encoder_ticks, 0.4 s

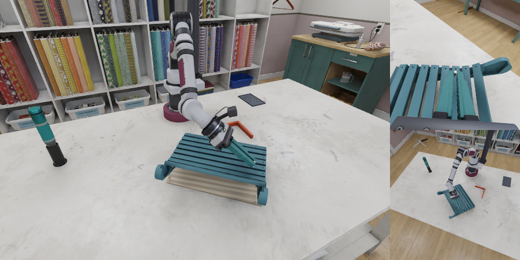R joints 16 48 91 68 53 40, 568 17 130, 56 57 -60, 71 -70 -1, 6. Camera 926 -336 564, -75 35 -56, 42 91 0
2228,2595,3086,2820,2649,2505,6

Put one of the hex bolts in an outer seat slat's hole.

2232,2607,3084,2830,2646,2490,0
